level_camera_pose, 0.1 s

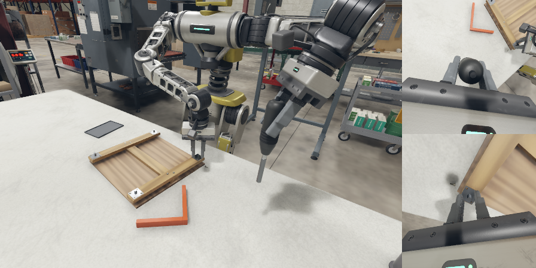R 6 433 636, 1 100 4, -100 1 0, 22. L 143 176 367, -42 91 1, 0 -1 100, 36. Base. Camera 481, 2 48 88, 100 -4 0
R501608409501600504400501500022 L536544342458591501500499600036 B500500500

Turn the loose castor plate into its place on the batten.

R501607409501600504400501500022 L536544342458591501500499600025
